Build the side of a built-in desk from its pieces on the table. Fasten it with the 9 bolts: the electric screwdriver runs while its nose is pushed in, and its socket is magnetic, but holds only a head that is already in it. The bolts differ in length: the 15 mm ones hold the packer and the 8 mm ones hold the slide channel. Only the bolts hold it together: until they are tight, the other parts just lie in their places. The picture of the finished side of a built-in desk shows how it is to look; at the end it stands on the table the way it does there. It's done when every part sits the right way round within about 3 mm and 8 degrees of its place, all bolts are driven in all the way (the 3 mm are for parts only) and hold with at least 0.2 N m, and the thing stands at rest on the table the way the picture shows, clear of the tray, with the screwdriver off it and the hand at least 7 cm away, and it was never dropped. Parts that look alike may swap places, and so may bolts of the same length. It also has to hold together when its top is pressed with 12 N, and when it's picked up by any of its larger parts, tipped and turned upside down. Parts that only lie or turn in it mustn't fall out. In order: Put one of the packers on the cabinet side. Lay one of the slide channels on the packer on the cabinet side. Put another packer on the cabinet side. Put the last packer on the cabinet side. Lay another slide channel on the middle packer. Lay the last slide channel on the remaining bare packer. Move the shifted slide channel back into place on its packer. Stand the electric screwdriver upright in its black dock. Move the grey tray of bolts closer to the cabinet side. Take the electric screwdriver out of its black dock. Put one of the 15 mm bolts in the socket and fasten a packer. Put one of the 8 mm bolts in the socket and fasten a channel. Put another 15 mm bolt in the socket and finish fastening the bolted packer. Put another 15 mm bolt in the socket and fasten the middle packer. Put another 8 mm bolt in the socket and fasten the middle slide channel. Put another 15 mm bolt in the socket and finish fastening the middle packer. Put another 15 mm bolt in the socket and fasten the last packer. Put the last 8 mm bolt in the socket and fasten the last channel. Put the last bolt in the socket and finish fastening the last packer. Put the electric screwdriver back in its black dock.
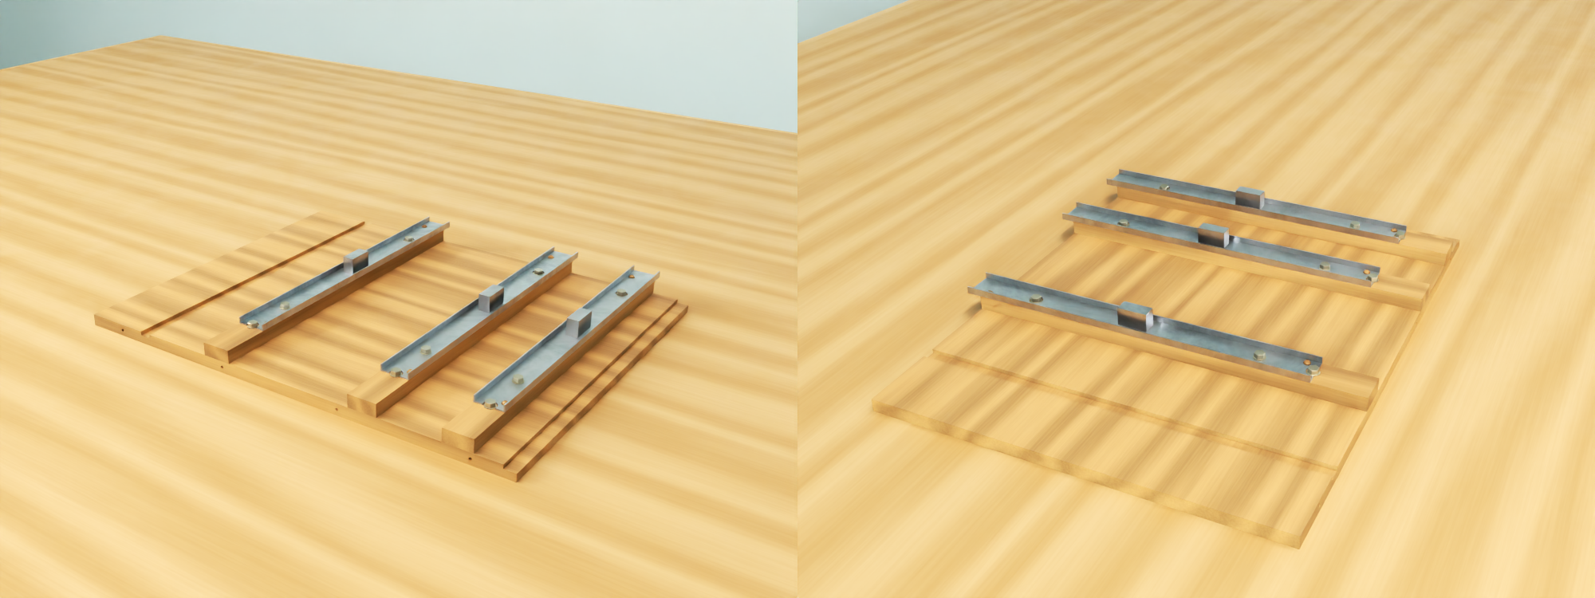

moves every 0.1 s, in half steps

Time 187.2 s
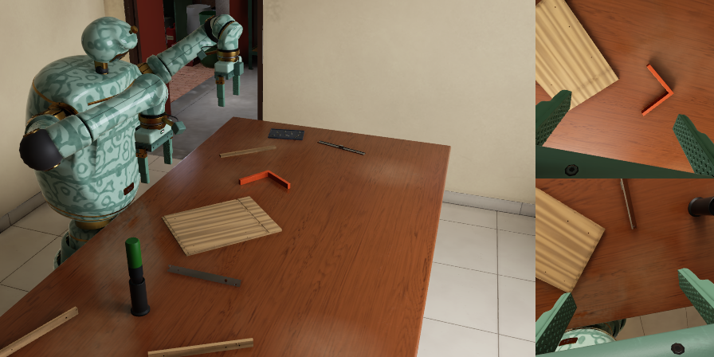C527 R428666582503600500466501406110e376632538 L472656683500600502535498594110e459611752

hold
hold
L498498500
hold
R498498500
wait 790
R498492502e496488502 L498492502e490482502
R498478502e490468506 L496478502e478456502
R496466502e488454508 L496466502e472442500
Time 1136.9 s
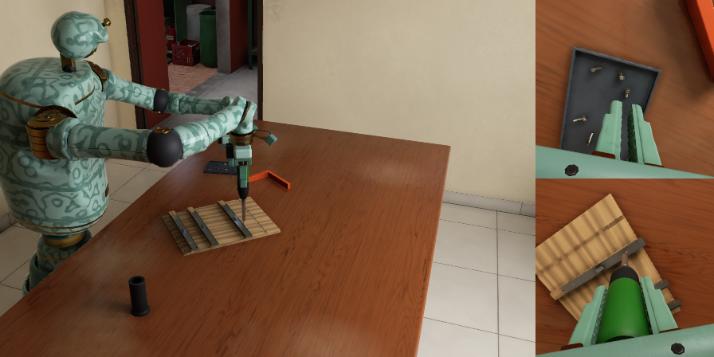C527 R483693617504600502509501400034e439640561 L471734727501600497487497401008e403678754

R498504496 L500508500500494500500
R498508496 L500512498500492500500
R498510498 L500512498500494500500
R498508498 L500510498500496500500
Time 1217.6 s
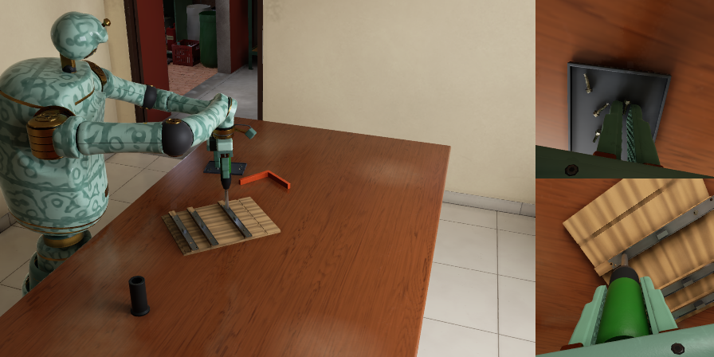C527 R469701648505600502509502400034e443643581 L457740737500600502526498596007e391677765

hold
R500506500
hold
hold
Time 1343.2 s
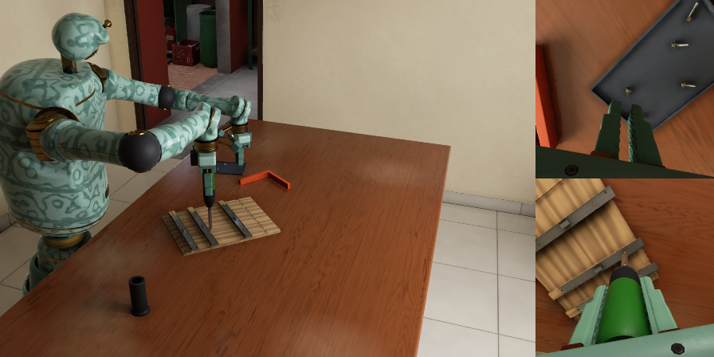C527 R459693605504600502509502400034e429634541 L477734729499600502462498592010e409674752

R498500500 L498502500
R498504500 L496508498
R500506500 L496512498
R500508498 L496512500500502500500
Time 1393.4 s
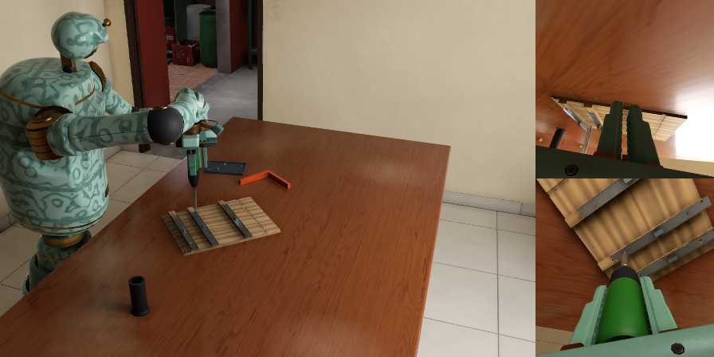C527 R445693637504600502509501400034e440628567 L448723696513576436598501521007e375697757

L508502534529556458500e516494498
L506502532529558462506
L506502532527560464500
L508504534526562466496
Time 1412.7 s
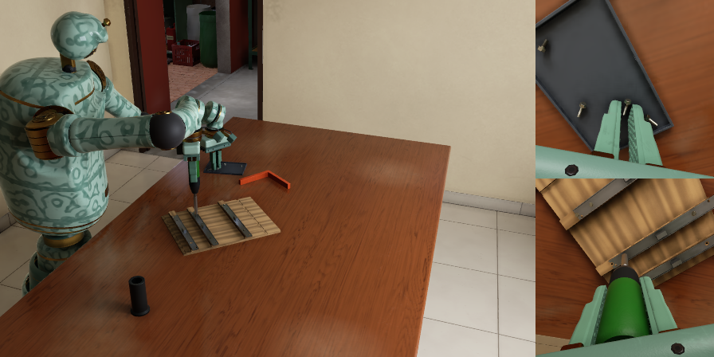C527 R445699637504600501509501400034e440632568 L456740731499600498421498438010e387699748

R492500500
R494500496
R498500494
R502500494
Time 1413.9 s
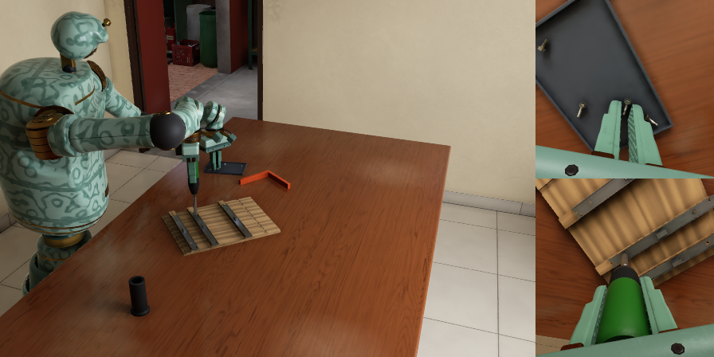C527 R444700637505600501509501400034e440632568 L456740731499600498421498438009e387699748

R502500498
R500500498
R500500498
hold
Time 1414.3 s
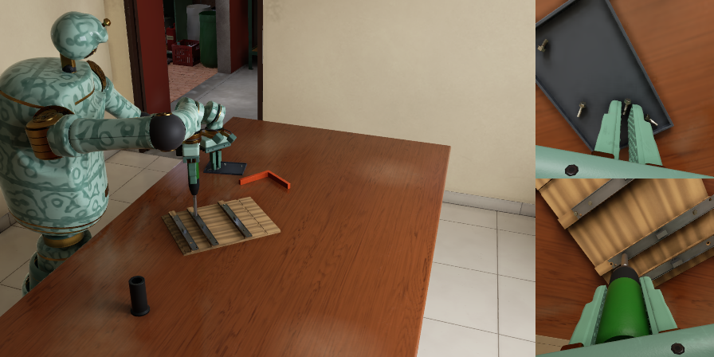C527 R445700637504600502509502400034e440633567 L456740731499600498421498438009e387699748

hold
hold
hold
hold
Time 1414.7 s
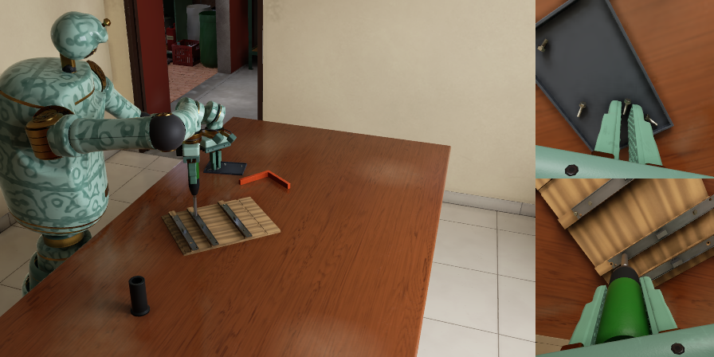C527 R445700637504600502509502400034e440633567 L456740731499600498421498438009e387699748

hold
hold
hold
hold
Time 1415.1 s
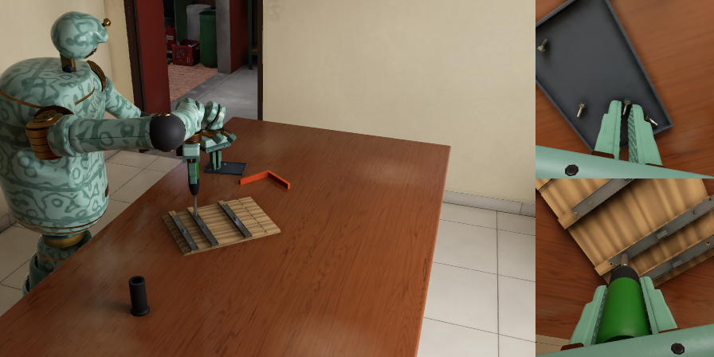C527 R445700637504600502509502400034e440633567 L456740731499600498421498438009e387699748

hold
hold
hold
hold
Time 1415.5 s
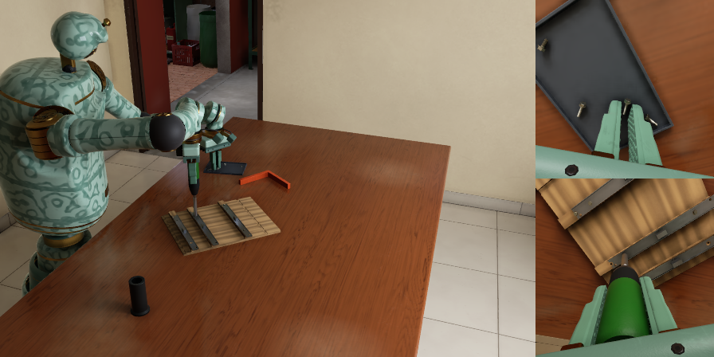C527 R445700637504600502509502400034e440633567 L456740731499600498421498438009e387699748

hold
hold
hold
hold
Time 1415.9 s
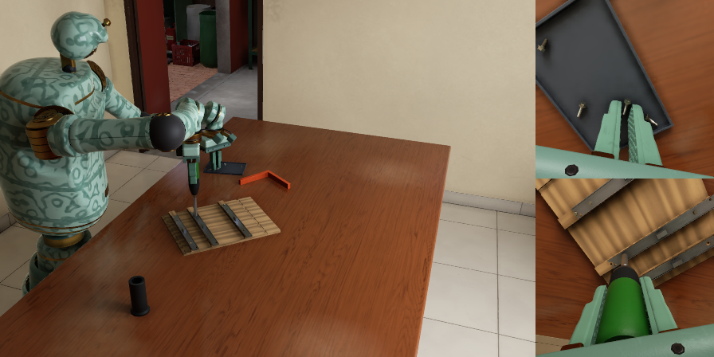C527 R445700637504600502509502400034e440633567 L456740731499600498421498438010e387699748

hold
hold
hold
hold
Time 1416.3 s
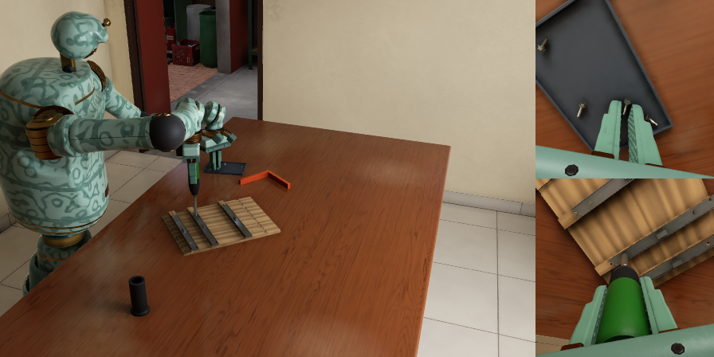C527 R445700637504600502509502400034e440633567 L456740731499600498421498438010e387699748

hold
hold
hold
hold
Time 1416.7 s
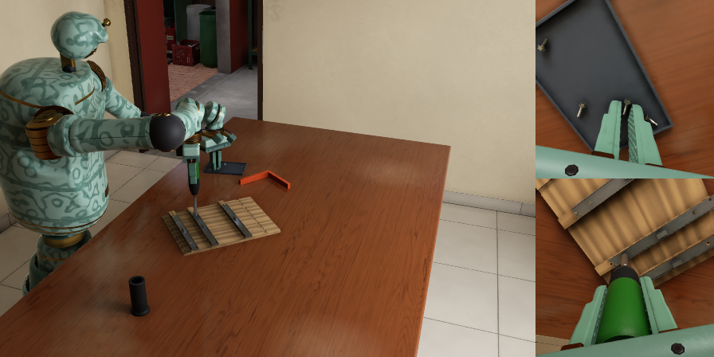C527 R445700637504600502509502400034e440633567 L456740731499600498421498438010e387699748

hold
hold
hold
hold
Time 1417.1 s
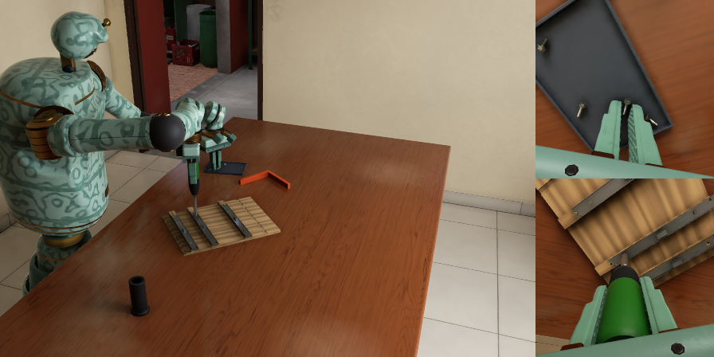C527 R445700637504600502509502400034e440633567 L456740731499600498421498438010e387699748

hold
hold
hold
hold
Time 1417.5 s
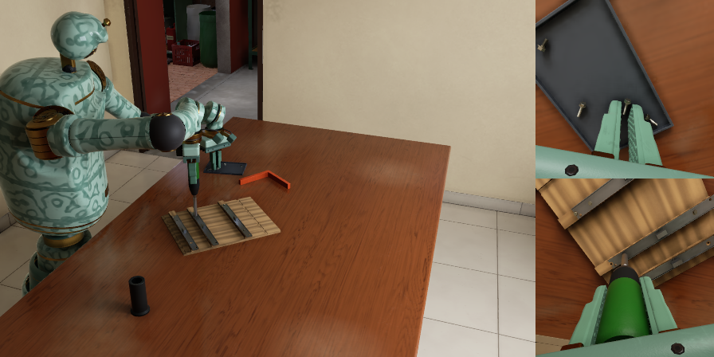C527 R445700637504600502509502400034e440633567 L456740731499600498421498438010e387699748

hold
hold
hold
hold
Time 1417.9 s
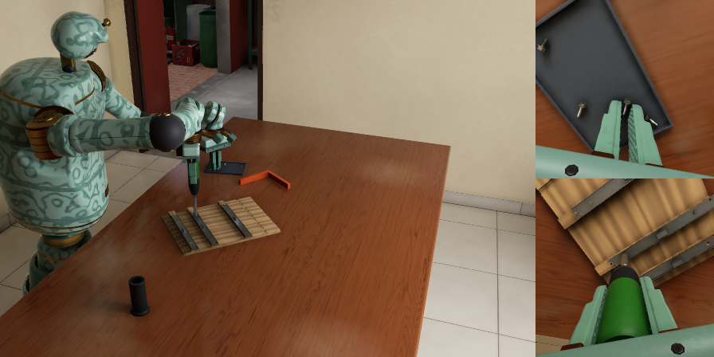C527 R445700637504600502509502400034e440633567 L456740731499600498421498438010e387699748

hold
hold
hold
hold
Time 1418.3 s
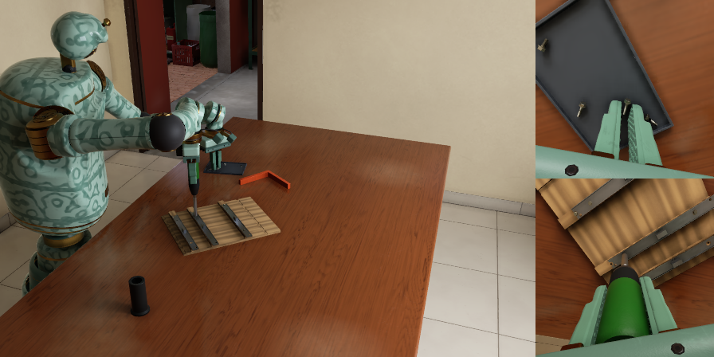C527 R445700637504600502509502400034e440633567 L456740731499600498421498438010e387699748

hold
hold
hold
hold
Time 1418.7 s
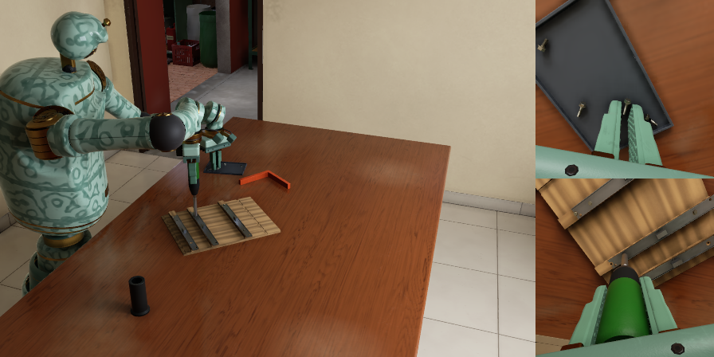C527 R445700637504600502509502400034e440633567 L456740731499600498421498438010e387699748

hold
hold
hold
hold
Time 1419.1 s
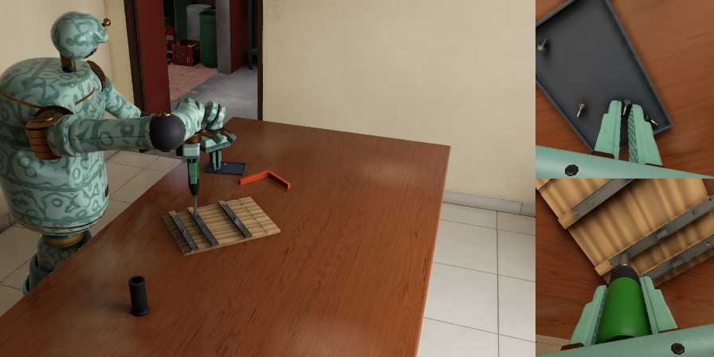C527 R445700637504600502509502400034e440633567 L456740731499600498421498438010e387699748

hold
hold
R498502500
hold
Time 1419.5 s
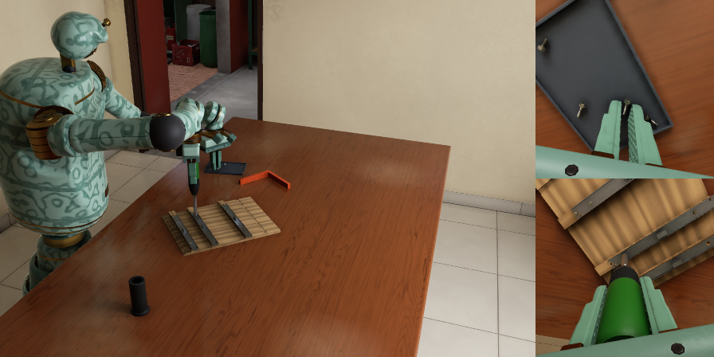C527 R445700637504600502509502400034e440633567 L456740731499600498421498438010e387699748

R500504500
R500504500
R500504500
hold
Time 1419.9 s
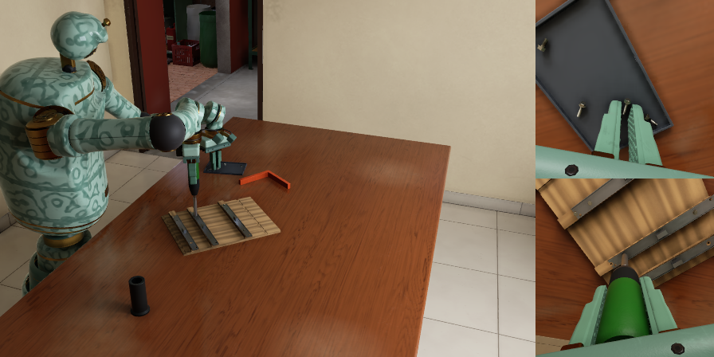C527 R445701637504600502509502400034e440633567 L456740731499600498421498438009e387699748

R500506500
hold
hold
hold
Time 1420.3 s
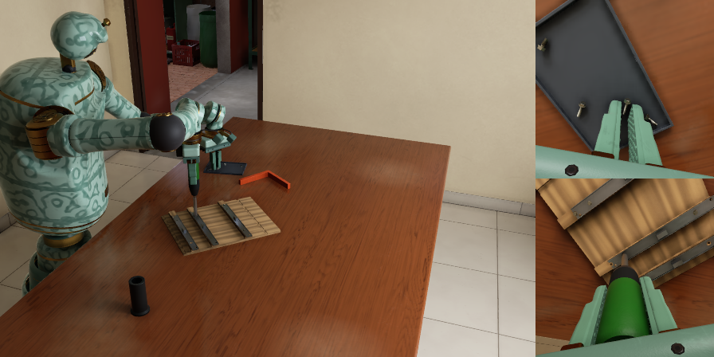C527 R445701637504600502509501400034e440633567 L456740731499600498421498438010e387699748

hold
hold
hold
hold
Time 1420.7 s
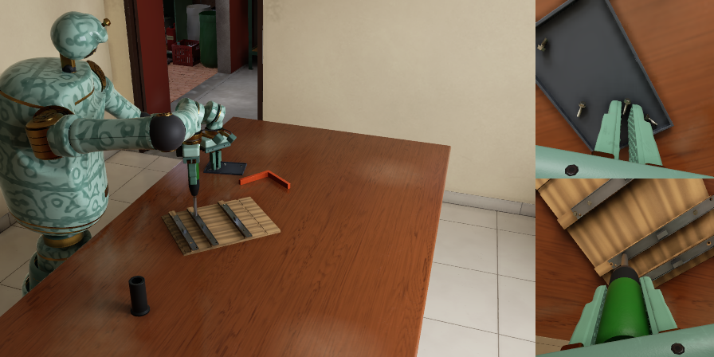C527 R445701637504600502509501400034e440633567 L456740731499600498421498438010e387699748

R498506500
hold
R500504500
hold
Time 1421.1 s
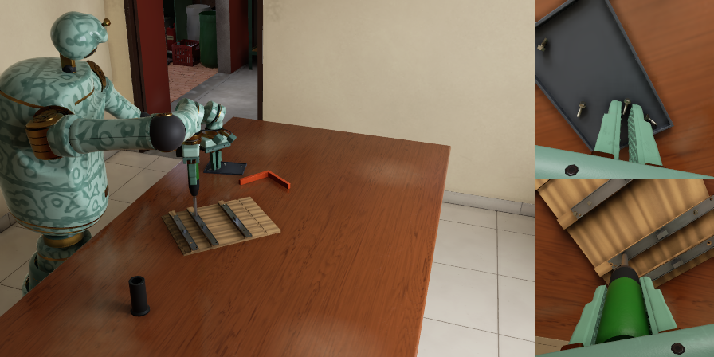C527 R445701637504600502509501400034e440633567 L456740731499600498421498438010e387699748

R500504500
hold
hold
R500506500
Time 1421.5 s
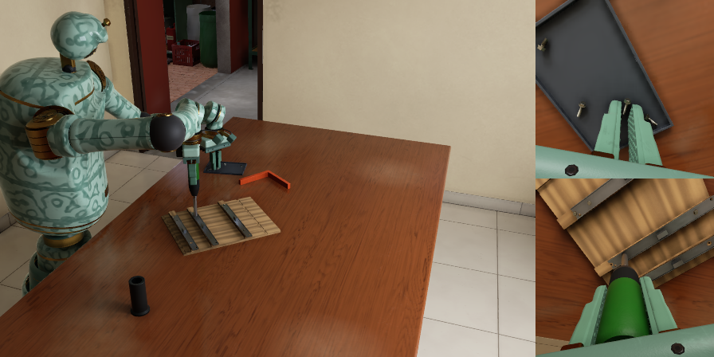C527 R445701637504600502509501400034e440633567 L456740731499600498421498438010e387699748

hold
hold
hold
hold
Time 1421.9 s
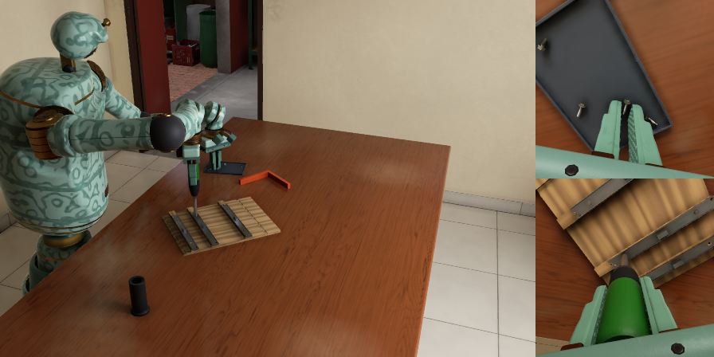C527 R445701637504600502509501400034e440633567 L456740731499600498421498438010e387699748

hold
hold
hold
R500506500
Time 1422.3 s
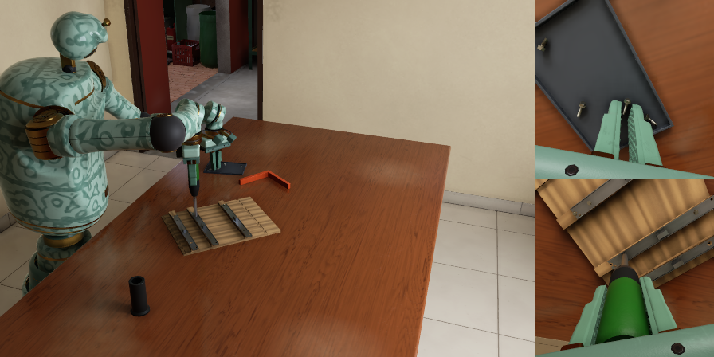C527 R445701637504600502509501400034e440634567 L456740731499600498421498438010e387699748

hold
hold
hold
hold
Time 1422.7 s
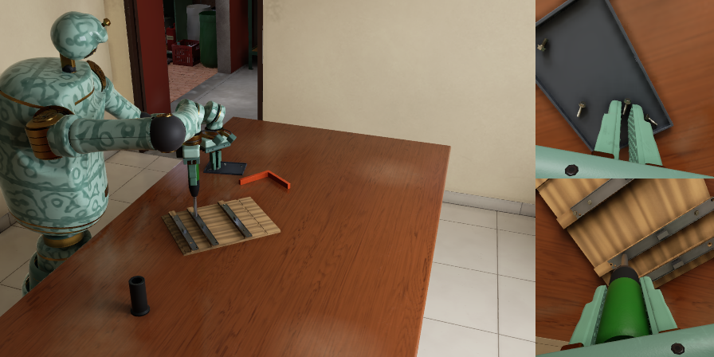C527 R445702637504600502509501400034e440634567 L456740731499600498421498438010e387699748

hold
hold
R500500500
R500496500
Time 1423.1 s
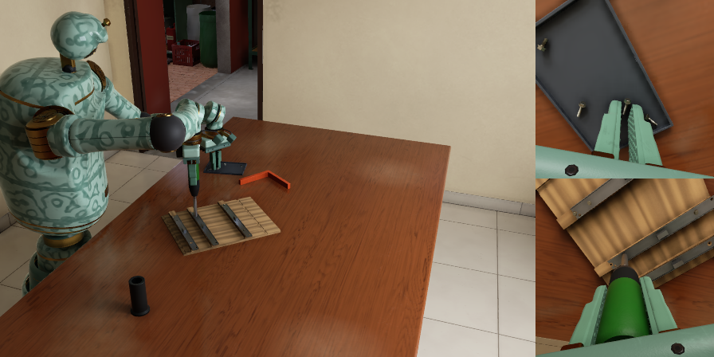C527 R445701637504600502509501400034e440633567 L456740731499600498421498438010e387699748

R500500500
R500504500
R500508500
R500508500
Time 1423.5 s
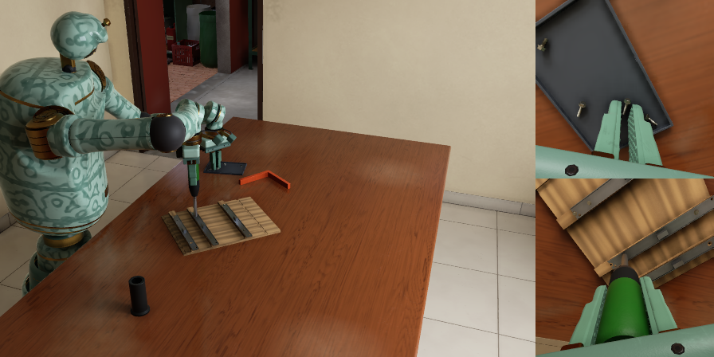C527 R445702637504600502509501400034e440634567 L456740731499600498421498438010e387699748

R500508500
hold
hold
hold
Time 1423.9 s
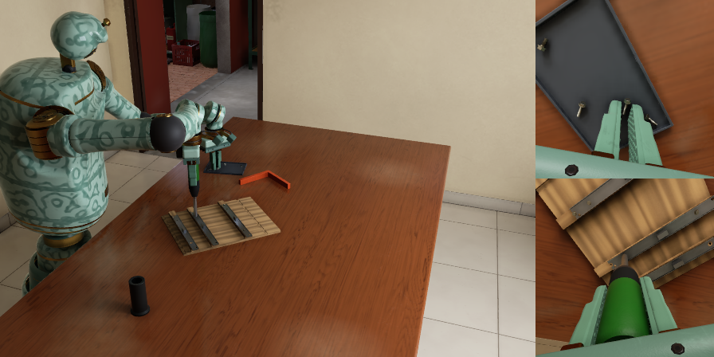C527 R445702637504600502509501400034e440634567 L456740731499600498421498438010e387699748

Re490422522
hold
hold
hold
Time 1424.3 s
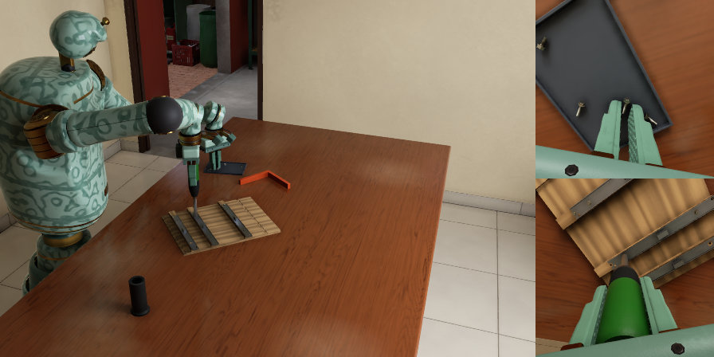C527 R444702637504600502509501400034e439624570 L455740731499600497421498438010e386699748

R500504498
hold
hold
hold
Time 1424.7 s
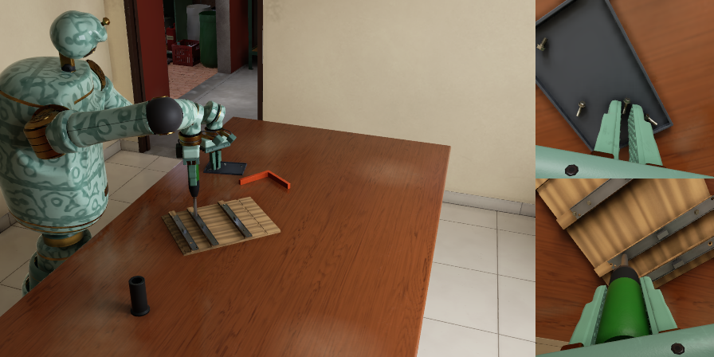C527 R444702637504600502509502400034e439624570 L455740731499600498421498438010e386699748

hold
hold
hold
hold
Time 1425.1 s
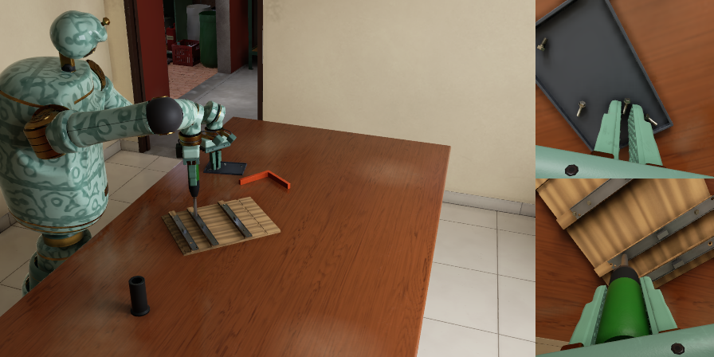C527 R445702637504600502509502400034e439624570 L455740731499600498421498438010e386699748

hold
hold
hold
hold
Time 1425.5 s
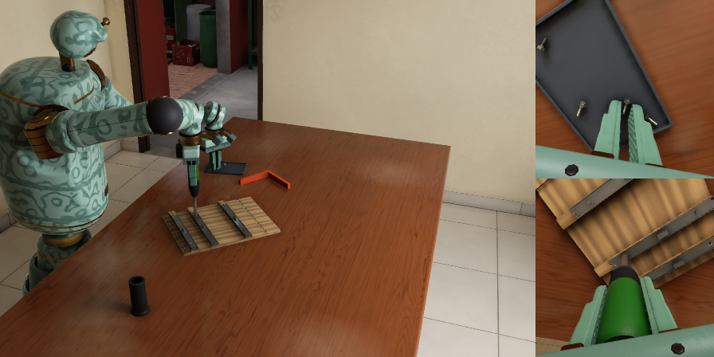C527 R445702637504600502509502400034e439624570 L455740731499600498421498438010e386699748

hold
hold
hold
hold
